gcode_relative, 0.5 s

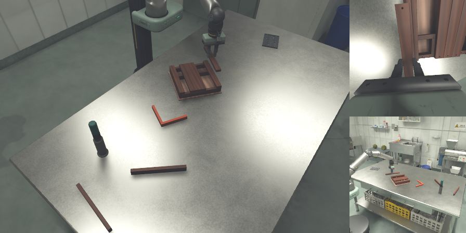R 645 -218 99, 0 0 -100, -61 -79 1, 26. Base. Camera 1244 -1266 933, -42 51 -75, 77 64 0

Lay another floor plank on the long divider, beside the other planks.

G91 G1 X15.0 Y-96.6 Z-3.9 A0.2 B0.2 C1.0 S0.4
